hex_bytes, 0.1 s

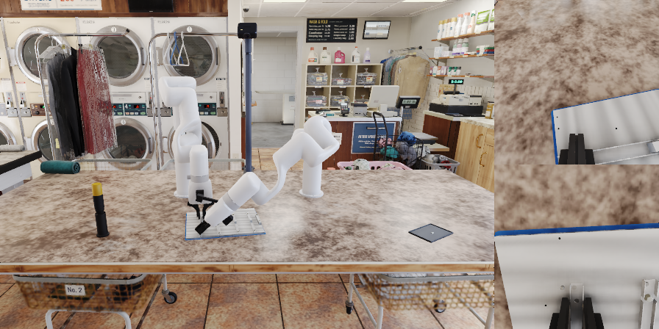R -201 593 1339, 0 100 0, 99 0 11, 11. L -178 588 1186, -73 69 2, 4 2 100, 0. Camera 627, 0 27 96, 100 0 0

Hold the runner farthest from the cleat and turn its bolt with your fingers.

800800800800800800FF9800800800800800800FFF
